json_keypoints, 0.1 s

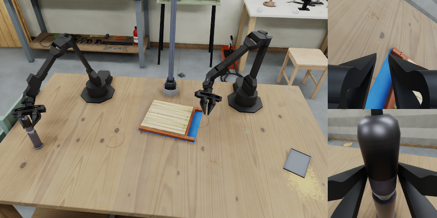R 526 -646 148, 90 34 -26, 35 -94 0, 36. L 308 214 112, 80 -7 -60, 19 -91 37, 17. Camera 1300 84 1005, -74 -7 -66, -10 100 0
{"right": {"points": [417.9, -687.2, 178.7, 516.4, -620.0, 147.8, 536.2, -672.6, 147.5]}, "left": {"points": [212.0, 222.3, 183.4, 311.3, 197.0, 118.3, 304.2, 230.2, 104.9]}}

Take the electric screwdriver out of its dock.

{"right": {"points": [417.9, -687.2, 178.7, 517.2, -622.0, 147.8, 535.4, -670.5, 147.5]}, "left": {"points": [237.8, 236.1, 193.4, 337.2, 228.7, 124.2, 322.4, 258.4, 109.3]}}
